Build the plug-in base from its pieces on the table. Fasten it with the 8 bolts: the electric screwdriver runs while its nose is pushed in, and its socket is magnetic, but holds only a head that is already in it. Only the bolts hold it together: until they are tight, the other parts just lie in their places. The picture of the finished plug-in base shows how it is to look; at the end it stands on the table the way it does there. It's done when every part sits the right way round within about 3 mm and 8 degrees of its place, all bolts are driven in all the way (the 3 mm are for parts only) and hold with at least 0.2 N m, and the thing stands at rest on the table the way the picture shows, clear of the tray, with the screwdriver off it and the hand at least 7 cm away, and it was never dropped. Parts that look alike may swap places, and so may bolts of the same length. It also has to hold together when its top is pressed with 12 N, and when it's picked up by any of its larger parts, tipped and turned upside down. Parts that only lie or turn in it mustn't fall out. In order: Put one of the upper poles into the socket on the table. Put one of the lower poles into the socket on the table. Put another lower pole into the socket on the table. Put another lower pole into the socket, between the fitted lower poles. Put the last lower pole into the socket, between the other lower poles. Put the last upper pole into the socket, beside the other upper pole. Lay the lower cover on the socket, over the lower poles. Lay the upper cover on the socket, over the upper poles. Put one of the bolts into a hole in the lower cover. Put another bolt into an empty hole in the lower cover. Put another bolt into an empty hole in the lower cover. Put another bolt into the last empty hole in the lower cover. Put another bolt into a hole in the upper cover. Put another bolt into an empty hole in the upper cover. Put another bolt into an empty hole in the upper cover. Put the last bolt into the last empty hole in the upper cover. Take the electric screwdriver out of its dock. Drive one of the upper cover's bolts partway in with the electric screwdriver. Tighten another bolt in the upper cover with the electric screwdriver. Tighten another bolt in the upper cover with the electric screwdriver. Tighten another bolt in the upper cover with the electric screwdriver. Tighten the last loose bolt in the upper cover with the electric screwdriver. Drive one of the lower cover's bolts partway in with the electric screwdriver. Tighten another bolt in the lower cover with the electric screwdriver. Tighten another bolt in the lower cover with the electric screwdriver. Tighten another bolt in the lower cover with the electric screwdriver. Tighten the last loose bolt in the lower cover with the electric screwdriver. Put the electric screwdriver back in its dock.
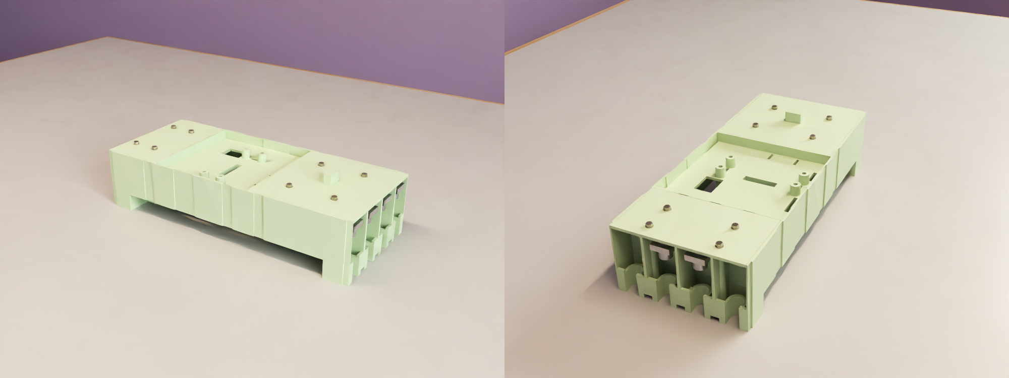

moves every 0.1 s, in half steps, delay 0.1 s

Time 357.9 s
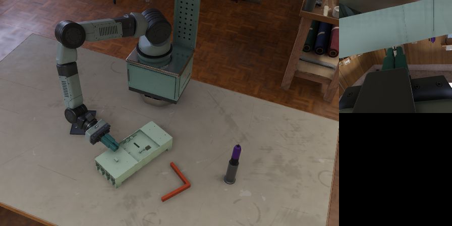C547 R460818497576521439563498578006e413731568

R501506498
R501506498
hold
hold
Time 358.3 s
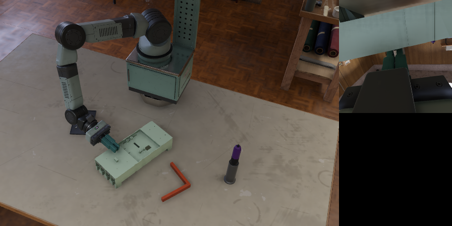C547 R461819497576521439563498578006e413732567

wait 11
R500502500
R500504500
R500504500
R500504500
hold
